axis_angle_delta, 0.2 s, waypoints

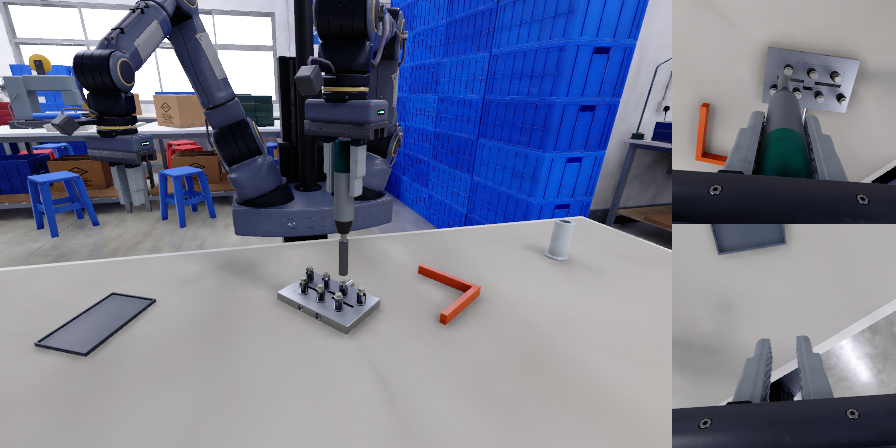R 332 -400 174, 0 -1 -100, -50 -87 1, 20. L 561 -36 237, 0 0 -100, -75 -66 0, 31. Base. Camera 1046 -164 369, -91 22 -36, 23 97 0

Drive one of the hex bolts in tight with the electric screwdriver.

right position: 0.0 0.0 0.0
left position: 0.3 -1.8 -1.9; rotation: -0.05 -0.11 -0.99 2.2; gripper: 0.0
base: 0.0 0.0 0.0
